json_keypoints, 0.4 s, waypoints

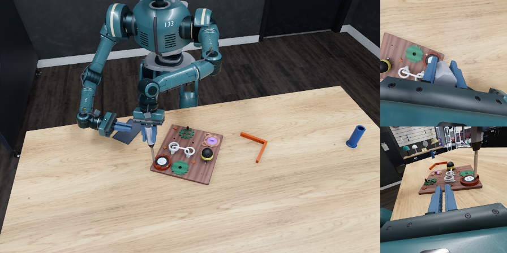R 520 -58 107, 0 100 -10, 100 0 1, 8. L 646 79 198, 33 0 -94, 0 -100 0, 28. Base. Camera 1373 361 1044, -69 -11 -72, -15 99 -1
{"right": {"points": [520.0, -177.0, 119.1, 506.5, -57.6, 107.2, 534.0, -57.6, 107.3]}, "left": {"points": [606.0, 79.1, 310.9, 646.2, 55.6, 197.8, 646.1, 103.3, 197.9]}, "base": [0.0, 0.0, 0.000]}

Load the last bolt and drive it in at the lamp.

{"right": {"points": [520.0, -177.1, 118.8, 505.7, -57.7, 107.4, 534.5, -57.7, 107.3]}, "left": {"points": [604.2, 77.0, 307.2, 645.7, 67.7, 194.5, 645.5, 88.0, 194.6]}, "base": [0.0, 0.1, 0.000]}
